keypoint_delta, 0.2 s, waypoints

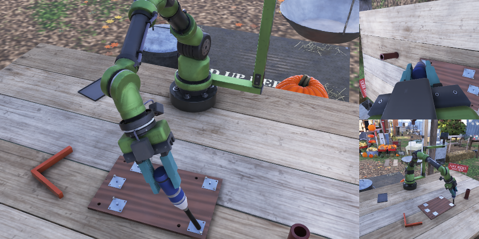R -34 546 461, 36 86 -35, -92 39 1, 34. Camera 1502, -1 64 77, 100 1 0

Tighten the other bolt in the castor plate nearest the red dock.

R577472521414535507474497502
